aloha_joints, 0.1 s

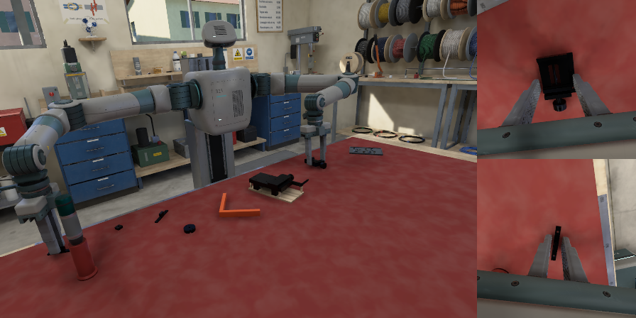R joints 92 90 -100 74 -87 82 -83, 418 -792 23, 0 0 -100, -92 40 0, 20. L joints 88 49 -98 131 -102 82 -109, 474 211 22, 8 -1 -100, 20 98 0, 63. Torso joints 581. Base. Camera 1245 -705 481, -79 51 -35, 57 82 -7
[1.531, 0.862, -1.703, 2.290, -1.781, 1.436, -1.895, 0.49, 1.601, 1.564, -1.754, 1.284, -1.525, 1.424, -1.448, 0.15, 0.581, 0.000, 0.000, 0.000]

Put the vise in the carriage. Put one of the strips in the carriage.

[1.532, 0.861, -1.703, 2.288, -1.778, 1.437, -1.896, 0.18, 1.602, 1.567, -1.753, 1.287, -1.525, 1.426, -1.448, 0.00, 0.581, 0.000, 0.000, 0.000]
